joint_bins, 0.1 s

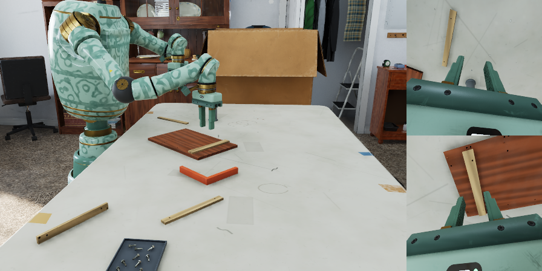R joints 49 26 -24 79 91 -140 23, 550 -302 101, 0 0 -100, -75 66 0, 37. L joints 59 47 -62 131 117 -131 97, 358 189 153, 0 0 -100, 44 90 0, 40. Torso joints 316. Base. Camera 687 -1555 458, -11 95 -30, 99 12 -1

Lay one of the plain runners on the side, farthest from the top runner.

134 133 121 130 139 126 135 86 121 119 123 126 117 128 128 93 128 128 128 128
